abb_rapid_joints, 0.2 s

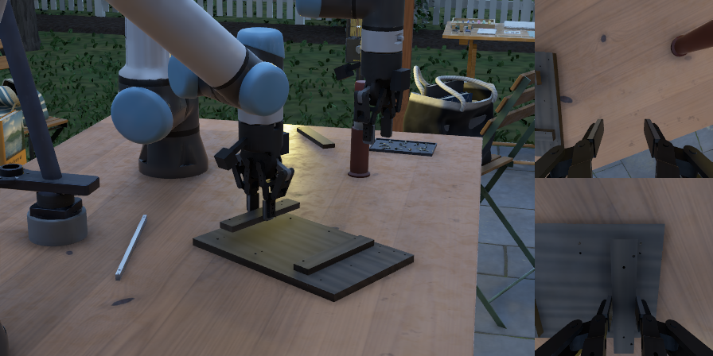R joints 47 22 108 131 90 167, 343 82 823, 0 1 -100, -87 50 0, 29. L joints -2 1 119 120 90 -27, 513 299 910, 0 0 -100, 43 90 0, 55. Camera 687 -1263 1324, -23 92 -31, 97 24 0
T_ROB_R: MoveAbsJ [47.1,22.2,108.2,130.7,89.9,166.8], vmax, fine, tool0;
T_ROB_R: g_MoveTo 28.9;
T_ROB_L: MoveAbsJ [-1.8,1.5,118.7,120.2,89.8,-27.0], vmax, fine, tool0;
T_ROB_L: g_MoveTo 55.1;

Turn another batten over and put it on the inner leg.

T_ROB_R: MoveAbsJ [48.1,23.1,108.9,132.3,89.8,167.8], vmax, fine, tool0;
T_ROB_R: g_MoveTo 15.1;
